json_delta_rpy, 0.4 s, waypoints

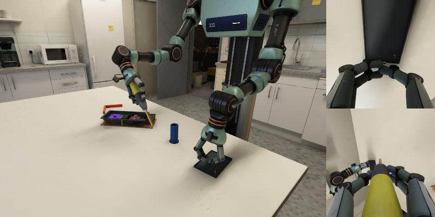R 587 -76 986, -1 67 -75, 0 -75 -67, 28, tips 0 -24 145, 12 21 146, -12 21 146. L 507 238 801, 16 -6 -99, -18 98 -9, 0, tips 0 4 129, 12 -4 130, -12 -2 129. Base. Camera 984 568 1221, -59 -73 -35, -78 63 0

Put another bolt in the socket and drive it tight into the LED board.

{"right": {"position": {"x": -0.5, "y": -0.5, "z": 1.2}, "rotation": {"roll": -0.1, "pitch": 0.0, "yaw": 0.0}, "grip": 0.10, "thumb": {"thumb_x": 0.0, "thumb_y": 23.7, "thumb_z": -9.9}, "index": {"index_x": 0.0, "index_y": -20.6, "index_z": -7.3}, "middle": {"middle_x": 0.0, "middle_y": -17.2, "middle_z": -6.0}}, "left": {"position": {"x": 6.2, "y": -22.9, "z": 10.7}, "rotation": {"roll": -6.9, "pitch": 1.5, "yaw": 12.8}, "thumb": {"thumb_x": 0.0, "thumb_y": -5.5, "thumb_z": -3.6}, "index": {"index_x": 0.0, "index_y": 5.4, "index_z": -3.2}, "middle": {"middle_x": 0.0, "middle_y": 3.0, "middle_z": -1.5}}}
